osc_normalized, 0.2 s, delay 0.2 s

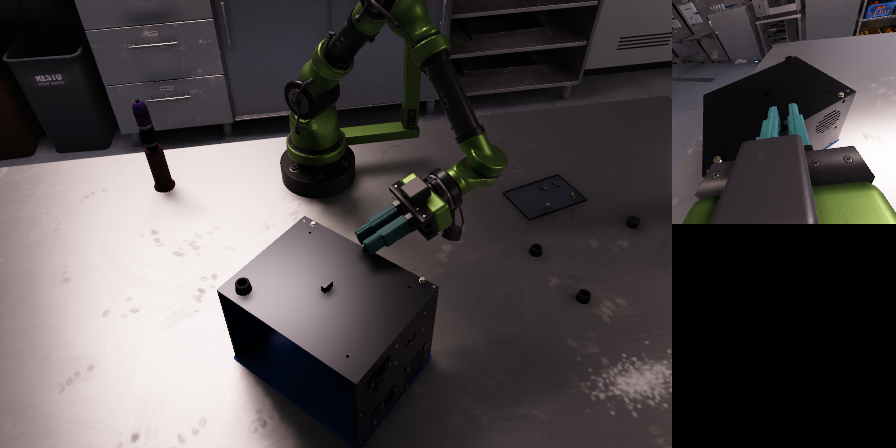R 428 42 965, 33 -90 -28, -94 -34 0, 15. Camera 1039 -63 1587, -72 7 -69, 13 99 -4

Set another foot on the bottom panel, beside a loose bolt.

[0.000, 0.001, 0.018, 0.000, 0.000, 0.000, 0.67]
